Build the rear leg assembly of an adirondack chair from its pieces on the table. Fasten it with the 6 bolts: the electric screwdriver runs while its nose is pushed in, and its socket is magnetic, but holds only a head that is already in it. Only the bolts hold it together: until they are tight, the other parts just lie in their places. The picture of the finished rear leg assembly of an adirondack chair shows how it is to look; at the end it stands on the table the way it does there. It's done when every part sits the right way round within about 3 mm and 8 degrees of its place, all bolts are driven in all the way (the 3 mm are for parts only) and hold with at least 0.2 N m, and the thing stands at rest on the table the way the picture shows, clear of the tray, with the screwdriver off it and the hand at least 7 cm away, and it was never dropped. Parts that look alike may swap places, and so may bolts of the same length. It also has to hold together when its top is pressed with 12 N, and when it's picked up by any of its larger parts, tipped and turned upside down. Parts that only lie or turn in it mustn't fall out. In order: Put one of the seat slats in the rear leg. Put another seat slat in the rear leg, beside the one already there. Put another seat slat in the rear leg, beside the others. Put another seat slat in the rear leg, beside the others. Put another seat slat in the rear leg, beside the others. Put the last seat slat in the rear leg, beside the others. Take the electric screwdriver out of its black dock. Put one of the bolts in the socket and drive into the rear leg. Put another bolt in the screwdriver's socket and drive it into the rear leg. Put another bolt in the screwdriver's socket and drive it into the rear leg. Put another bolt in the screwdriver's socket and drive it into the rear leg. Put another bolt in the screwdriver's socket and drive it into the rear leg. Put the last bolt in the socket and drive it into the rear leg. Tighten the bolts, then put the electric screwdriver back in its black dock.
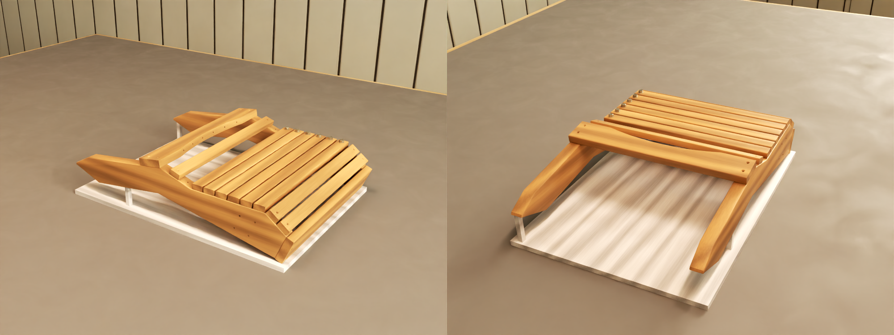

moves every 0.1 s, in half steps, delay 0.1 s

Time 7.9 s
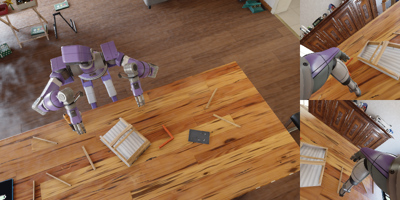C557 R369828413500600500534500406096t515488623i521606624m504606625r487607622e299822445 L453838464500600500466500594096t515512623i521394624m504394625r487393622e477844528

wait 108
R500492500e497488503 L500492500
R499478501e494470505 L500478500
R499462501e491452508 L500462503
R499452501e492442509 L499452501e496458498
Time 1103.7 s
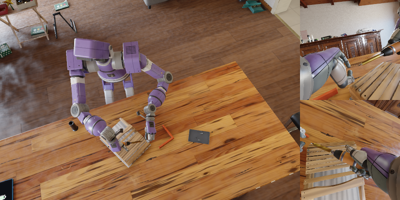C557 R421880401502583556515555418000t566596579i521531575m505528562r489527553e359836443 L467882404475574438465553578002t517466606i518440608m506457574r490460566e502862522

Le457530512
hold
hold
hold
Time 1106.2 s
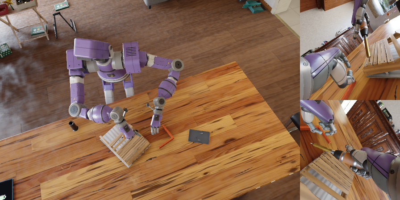C557 R438867403480596482577505436000t566596579i521531575m505528562r489527553e356833441 L479881419493589455516545588002t517466606i518440608m506457574r490460566e522834526

R519482507477470502500
R519484507477472502500
R519484507477472502500
R519484507477470502500
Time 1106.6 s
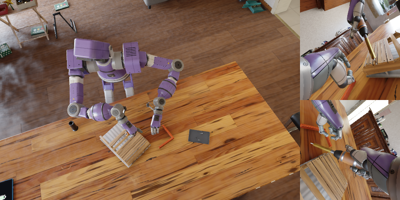C557 R442864404484591462589496454000t566596579i521531575m505528562r489527553e355832441 L479881419493589455516545588002t517466606i518440608m506457574r490460566e522834526

R519484507476470500500
R519484507476472500500
R519484507477472502500
R520484504477470502500
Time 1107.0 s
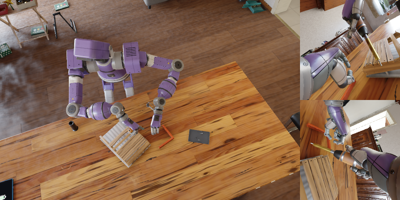C557 R447861404493583444596491474000t566596579i521531575m505528562r489527553e353831441 L479881419493589455516545588002t517466606i518440608m506457574r490460566e522834526

R520486504476470503500e489484497
R518486505477472502500
R518484505476470500500
R518486505477470502500
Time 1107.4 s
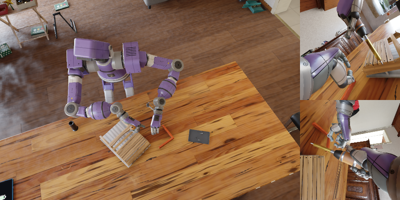C557 R452857405507570429599490499000t566596579i521531575m505528562r489527553e350829440 L479881419493589455516545588002t517466606i518440608m506457574r490460566e521834526

R517484504477470502500
R520484504477470502500
R518486502476470503500
R518486502474470501500
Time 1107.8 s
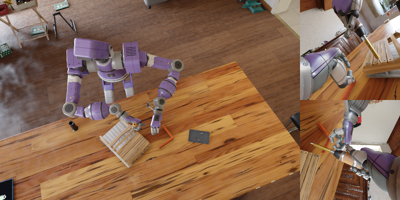C557 R456853405522557421597493522000t566596579i521531575m505528562r489527553e348826439 L479881419493589455516545588002t517466606i518440608m506457574r490460566e521834526

R518486502476470500500
R518486502477472502500
R517486501479472503500
R514492501481476503500
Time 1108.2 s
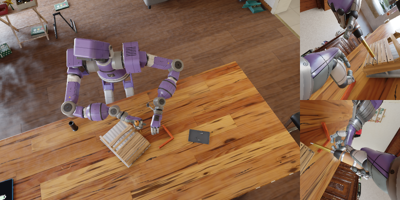C557 R461850406538542418591500542000t566596579i521531575m505528562r489527553e347822438 L479881419493589455516545588002t517466606i518440608m506457574r490460566e521834526

R508498500487484501500
R506508500494490500500
R503516500
R501516501501498501500
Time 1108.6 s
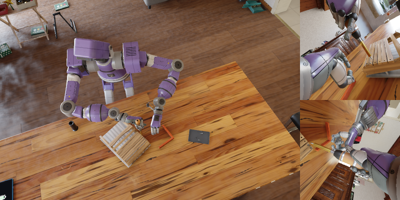C557 R463850406546536419586505551000t566596579i521531575m505528562r489527553e347821438 L479881419493589455516545588002t517466606i518440608m506457574r490460566e521834526

hold
hold
hold
hold
hold
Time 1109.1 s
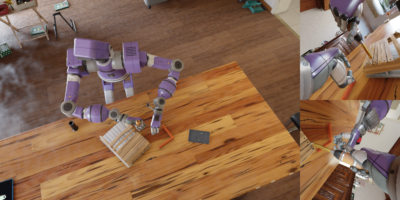C557 R463852406547536419586505552000t566596579i521531575m505528562r489527553e347822438 L479881419493589455516545588002t517466606i518440608m506457574r490460566e521834526

Re498518504
Re499544511
Re500560518
Re504562523
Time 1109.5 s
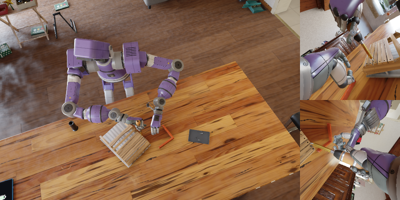C557 R463852406547536419586505551000t566596579i521531575m505528562r489527553e347826439 L479881419493589455516545588002t517466606i518440608m506457574r490460566e522834526

Re510566529
Re514572533
Re520572538
Re527572543
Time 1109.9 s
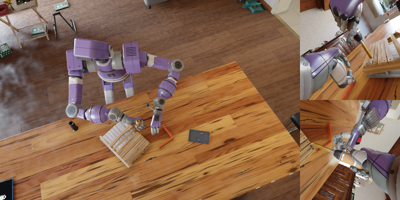C557 R463852406547537419586505552000t566596579i521531575m505528562r489527553e349840445 L479882419493589455516545588002t517466606i518440608m506457574r490460566e522834526

Re525556537
hold
R500498500499502501500
hold
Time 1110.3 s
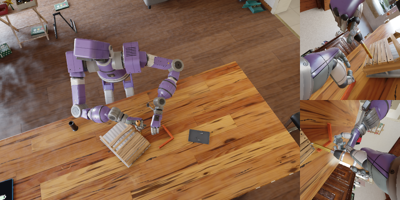C557 R463852406546536419586505551000t566596579i521531575m505528562r489527553e353850451 L479881419493589455516545588002t517466606i518440608m506457574r490460566e522834526

hold
hold
hold
hold
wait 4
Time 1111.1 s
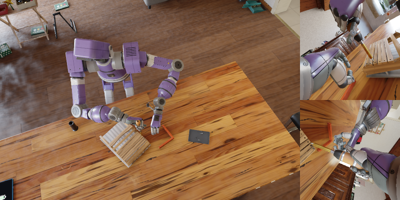C557 R463852406546536419586505551000t566596579i521531575m505528562r489527553e353851451 L479881419493589455516545588002t517466606i518440608m506457574r490460566e522834526

hold
hold
hold
hold
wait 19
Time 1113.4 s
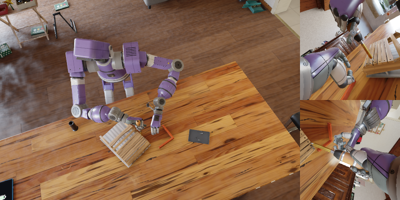C557 R463852406546536419586506551000t566596579i521531575m505528562r489527553e353851451 L479881419493589455516545588002t517466606i518440608m506457574r490460566e522834526

hold
hold
hold
hold
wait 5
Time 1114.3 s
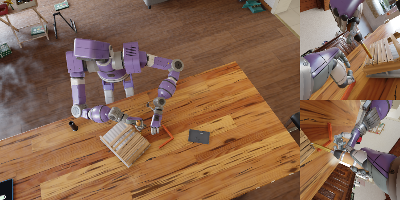C557 R463852406546536419586506551000t566596579i521531575m505528562r489527553e353851451 L479881419493589455516545588002t517466606i518440608m506457574r490460566e522834526

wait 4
R497504500
R494512500
R496514498
R497512500
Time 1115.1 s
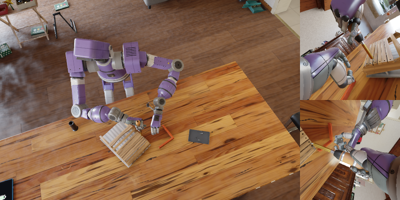C557 R462853406546536419586506551000t566596579i521531575m505528562r489527553e352851452 L479881419493589455516545588002t517466606i518440608m506457574r490460566e522834526

R500508500
hold
hold
hold
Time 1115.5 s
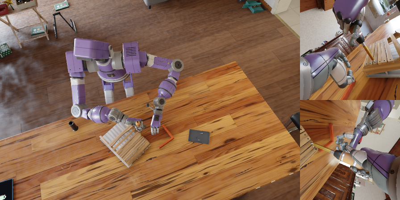C557 R462854405546536419586505551000t566596579i521531575m505528562r489527553e352851452 L479881419493589455516546588002t517466606i518440608m506457574r490460566e522834526

hold
R499502501
R500502500
hold
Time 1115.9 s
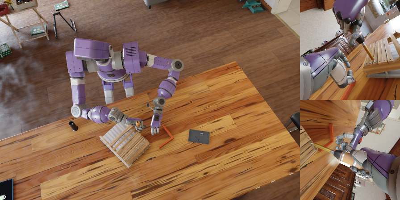C557 R462855406546536419586506551000t566596579i521531575m505528562r489527553e352851452 L479881419493589455516545588002t517466606i518440608m506457574r490460566e522834526

hold
hold
R500500503
R500502503
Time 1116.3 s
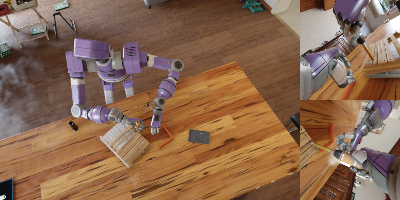C557 R462855405546536419586505551000t566596579i521531575m505528562r489527553e352852452 L479881419493589455516546588002t517466606i518440608m506457574r490460566e522834526

R499504501
hold
R499502499
R500502497
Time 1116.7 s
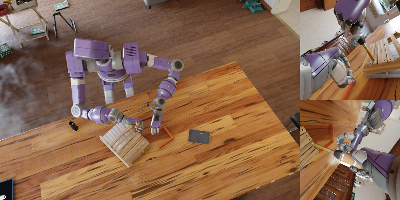C557 R462856406546536419586506551000t566596579i521531575m505528562r489527553e352852452 L479881419493589455516545588002t517466606i518440608m506457574r490460566e522834526

R500504497
R503502500
R503502503
R503502503
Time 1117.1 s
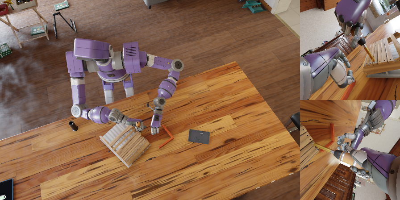C557 R462856405546536419586505551000t566596579i521531575m505528562r489527553e352852453 L479881419493589455516545588002t517466606i518440608m506457574r490460566e522834526

R500502503
R499502501
R496504498
R499502496
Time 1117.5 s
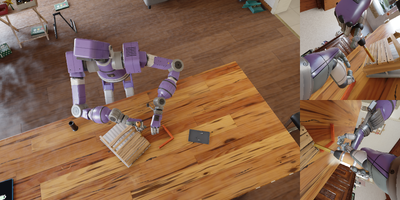C557 R462857405546536419586505551000t566596579i521531575m505528562r489527553e352852453 L479881419493589455516545588002t517466606i518440608m506457574r490460566e522834526

hold
R501502499
hold
R500500500
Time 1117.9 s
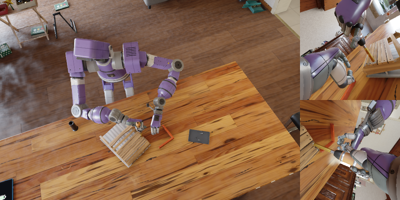C557 R462857405546536419586505551000t566596579i521531575m505528562r489527553e352852452 L479881419493589455516545588002t517466606i518440608m506457574r490460566e522834526

hold
hold
hold
hold
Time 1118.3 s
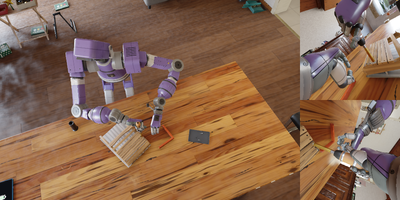C557 R462857405546536419586505551000t566596579i521531575m505528562r489527553e352852452 L479881419493589455516545588002t517466606i518440608m506457574r490460566e522834526

Re480460472
hold
hold
hold
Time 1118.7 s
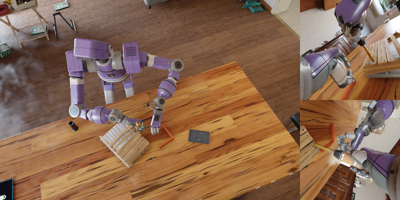C557 R462857405546536419586505551000t566596579i521531575m505528562r489527553e350847449 L479881419493589455516545588002t517466606i518440608m506457574r490460566e522834526

hold
hold
hold
hold
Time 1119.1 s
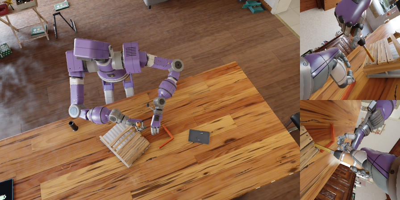C557 R463857405546536419586505551000t566596579i521531575m505528562r489527553e350847449 L479881419493589455516545588002t517466606i518440608m506457574r490460566e522834526

hold
hold
hold
hold
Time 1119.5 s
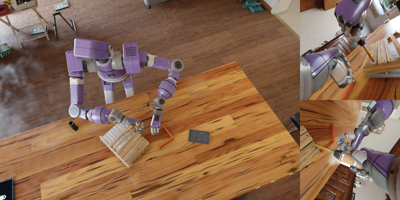C557 R462857405546536419586505551000t566596579i521531575m505528562r489527553e350847449 L479881419493589455516546588002t517466606i518440608m506457574r490460566e522834526

hold
hold
hold
hold
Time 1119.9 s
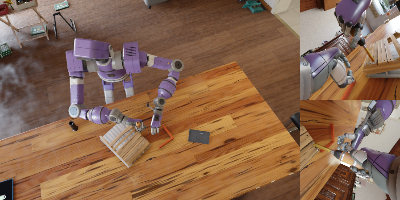C557 R462857405546536419586505551000t566596579i521531575m505528562r489527553e350847449 L479881419493589455516546588002t517466606i518440608m506457574r490460566e522834526

hold
hold
hold
hold
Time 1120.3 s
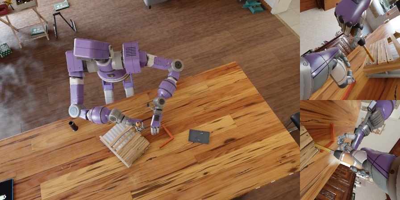C557 R462857405546536419586505551000t566596579i521531575m505528562r489527553e350847449 L479881419493589455516546588002t517466606i518440608m506457574r490460566e522834526

hold
hold
hold
hold
